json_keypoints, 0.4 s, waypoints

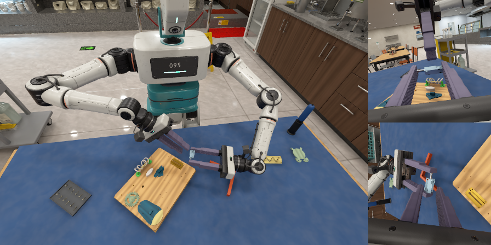R 438 -9 211, 24 67 -70, -18 -68 -72, 28. L 459 27 177, -31 -95 5, -95 30 -4, 52. Base. Camera 804 -82 768, -67 13 -73, 17 99 2
{"right": {"points": [409.3, -89.9, 294.4, 442.5, 7.1, 227.7, 433.9, -25.1, 193.6]}, "left": {"points": [495.3, 141.3, 170.8, 424.6, 38.0, 175.5, 492.7, 16.3, 178.2]}, "base": [0.0, 0.0, 0.000]}

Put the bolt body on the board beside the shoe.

{"right": {"points": [418.8, -63.6, 267.1, 451.4, 33.2, 199.7, 442.5, 0.8, 165.8]}, "left": {"points": [494.3, 142.3, 169.5, 428.4, 37.4, 173.9, 487.4, 18.7, 176.3]}}
